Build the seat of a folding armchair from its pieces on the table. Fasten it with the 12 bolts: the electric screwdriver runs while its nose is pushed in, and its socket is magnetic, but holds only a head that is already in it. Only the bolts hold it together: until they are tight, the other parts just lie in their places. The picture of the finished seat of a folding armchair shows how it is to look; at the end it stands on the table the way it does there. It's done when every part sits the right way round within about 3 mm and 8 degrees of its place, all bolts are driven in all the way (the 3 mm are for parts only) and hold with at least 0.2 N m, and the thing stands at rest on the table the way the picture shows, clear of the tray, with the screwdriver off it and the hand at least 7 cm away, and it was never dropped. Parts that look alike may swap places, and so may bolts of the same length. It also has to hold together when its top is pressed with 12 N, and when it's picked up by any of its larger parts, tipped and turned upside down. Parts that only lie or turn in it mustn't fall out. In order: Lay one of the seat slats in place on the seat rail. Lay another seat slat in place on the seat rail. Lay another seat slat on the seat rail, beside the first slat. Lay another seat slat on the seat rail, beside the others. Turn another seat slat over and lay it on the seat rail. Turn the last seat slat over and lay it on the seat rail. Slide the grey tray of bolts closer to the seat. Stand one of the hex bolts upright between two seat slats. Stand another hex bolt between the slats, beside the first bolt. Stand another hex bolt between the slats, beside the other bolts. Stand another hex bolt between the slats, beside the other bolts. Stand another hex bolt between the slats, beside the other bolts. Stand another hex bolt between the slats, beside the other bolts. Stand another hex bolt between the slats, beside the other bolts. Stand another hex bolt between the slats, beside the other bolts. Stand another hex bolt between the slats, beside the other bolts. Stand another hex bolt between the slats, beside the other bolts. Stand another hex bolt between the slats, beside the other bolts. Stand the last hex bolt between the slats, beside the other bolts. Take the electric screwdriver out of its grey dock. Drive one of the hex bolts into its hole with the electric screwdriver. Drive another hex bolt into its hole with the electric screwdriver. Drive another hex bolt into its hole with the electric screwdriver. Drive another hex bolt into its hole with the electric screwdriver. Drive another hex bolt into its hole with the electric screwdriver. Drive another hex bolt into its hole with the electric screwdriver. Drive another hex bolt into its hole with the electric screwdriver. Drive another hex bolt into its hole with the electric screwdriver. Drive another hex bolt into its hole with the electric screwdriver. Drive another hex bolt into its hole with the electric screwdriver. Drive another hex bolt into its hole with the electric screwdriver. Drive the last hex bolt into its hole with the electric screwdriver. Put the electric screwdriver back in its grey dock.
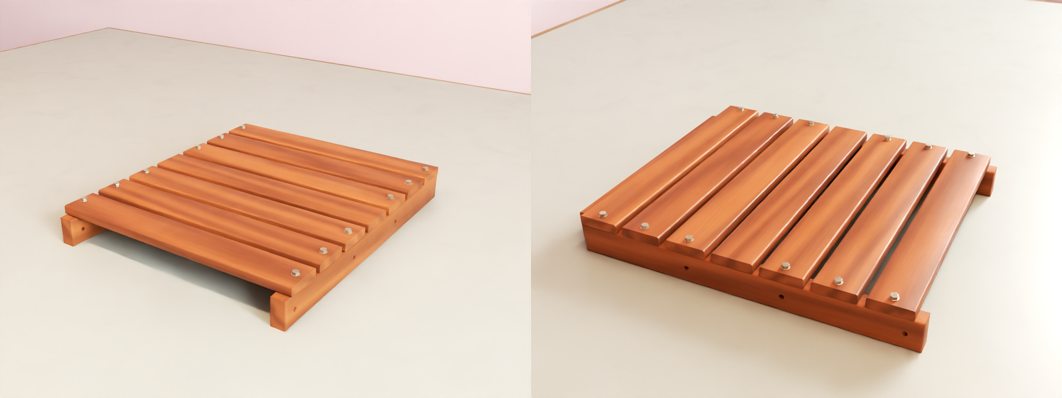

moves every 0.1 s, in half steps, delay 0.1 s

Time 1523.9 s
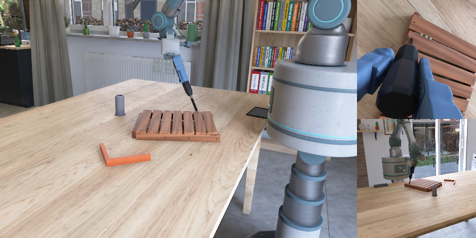C518 R507560554539589477505473404029e541433540

R485484496
R488488499
R496492499
hold
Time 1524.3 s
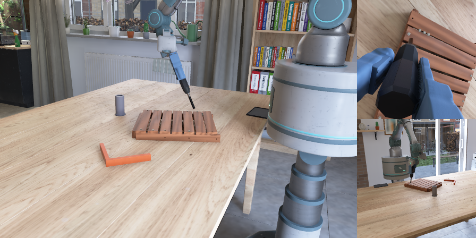C518 R504557553539589477505473404029e541433539

hold
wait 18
R505494497
R507492496501500502500
R513488489506502508500
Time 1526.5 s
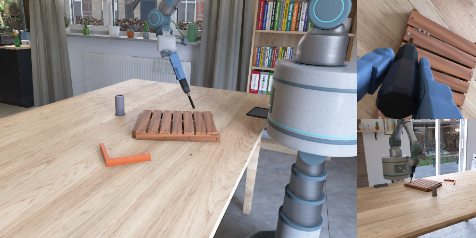C518 R504557553539589477505473404029e541432539

R524484480509504513500
R539480465513506522500
R550480454517508529500
R559480446520510532500
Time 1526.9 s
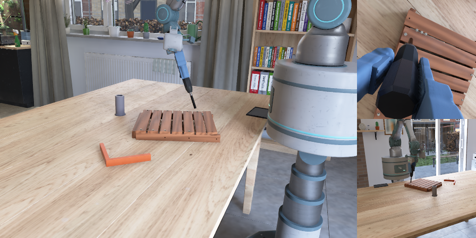C518 R510555548525595483505482402029e551417532

R560482442520510532500
R551486450517508529500
R539488463513506522500
R525492478506504514500
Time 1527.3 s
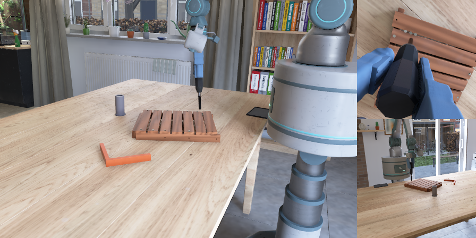C518 R522552537502600497500497400029e565403522

R514498487504502507500
R508500494
hold
R502496501499500502500
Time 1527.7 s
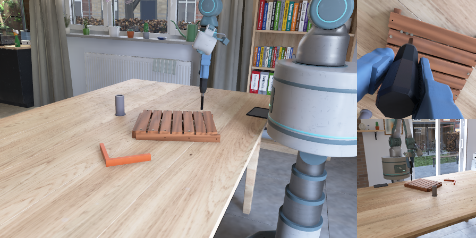C518 R525552534497600500499500400029e566402521

hold
hold
hold
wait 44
R508502500500492500500
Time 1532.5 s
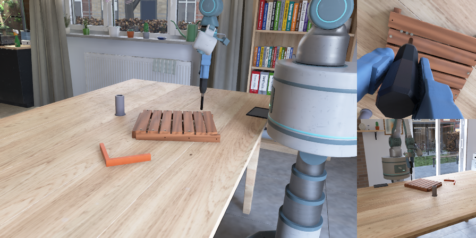C518 R525552535496600500499500400029e566402521

R514510502500480500500
R515516504502480501500
R510516503
R504512499500498500500
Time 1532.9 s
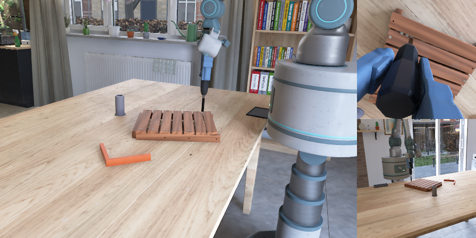C518 R527555535496600500510500401029e564403522

R501506498
R502502499
hold
hold
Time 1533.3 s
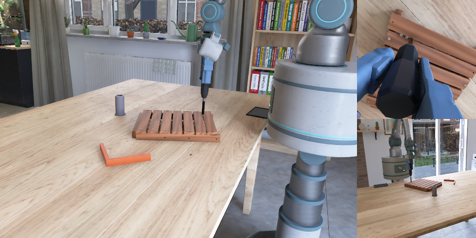C518 R527557535496600500510500401029e563404523

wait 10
R502498499
hold
R502500499
hold
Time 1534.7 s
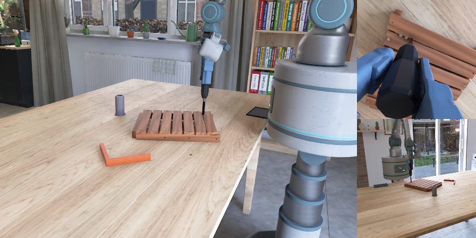C518 R527557535496600500510500401029e563405523

hold
R502496501
hold
hold
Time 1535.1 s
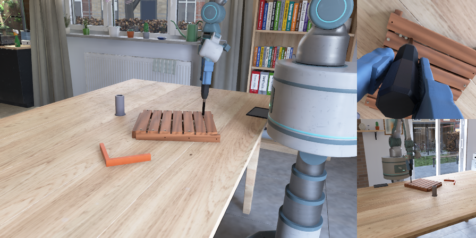C518 R527558535496600500510500401029e563405523

hold
hold
hold
hold
hold
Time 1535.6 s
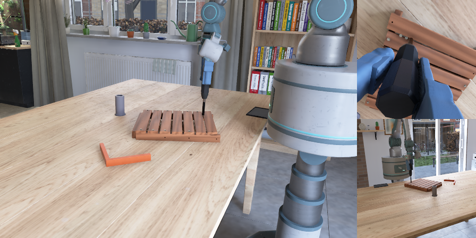C518 R527558535496600500510500401029e563405523

hold
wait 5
R502498501
hold
R502498499
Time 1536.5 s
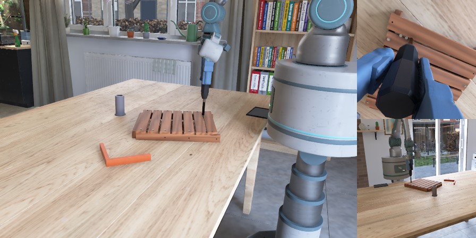C518 R527558535496600500510500401029e562405523

hold
hold
hold
hold
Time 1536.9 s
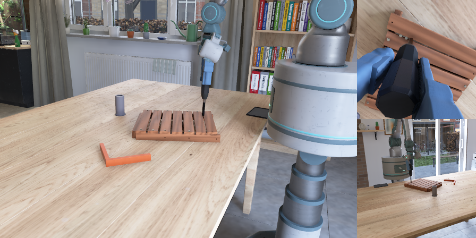C518 R527558535496600500510500401029e562405523

hold
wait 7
R500496500
R500494500
R502492501
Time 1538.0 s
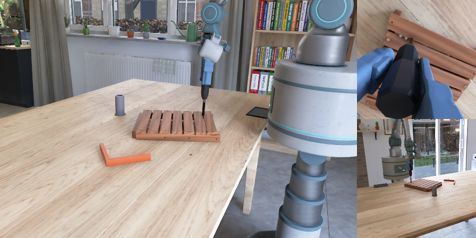C518 R527558535496600500510500401029e562405523

R502488499
R502484499
R502480499
R501478498
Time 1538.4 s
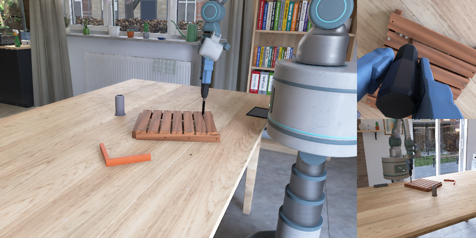C518 R527556535496600500510500401029e564403522

R499474496
R499472481
R497476460
R494482438
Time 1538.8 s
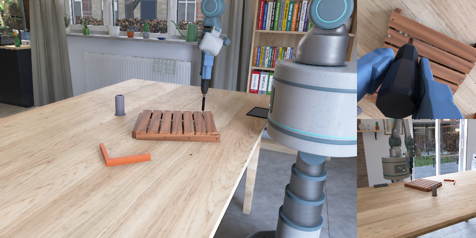C518 R527551532496600500510500401029e568400518

R494490417
R492494407
R491496406
R489496406
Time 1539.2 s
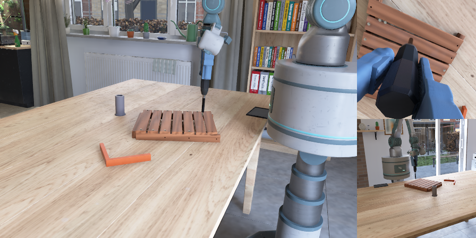C518 R524550514496600500510501401029e567400507

R488496401
R491498406
R494500424
R496502447
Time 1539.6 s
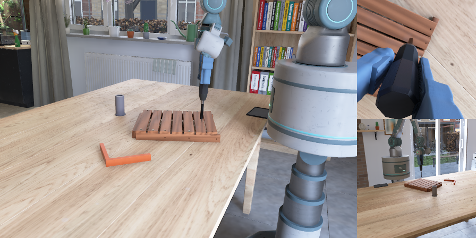C518 R522550494496600500510501401029e566400497

R499502473
R501502490
hold
hold
